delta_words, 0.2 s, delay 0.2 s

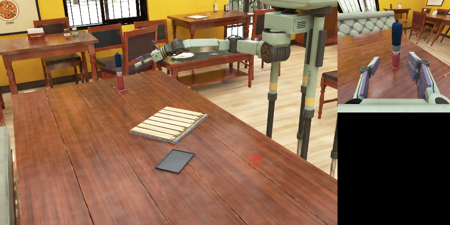R -199 520 1971, -93 36 7, 8 0 100, 70. Base. Camera 690, -2 39 92, 100 5 0

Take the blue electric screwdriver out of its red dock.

R left 21 down 5 away 6 tipaway 1 cw 2 tipleft 9 B500500500
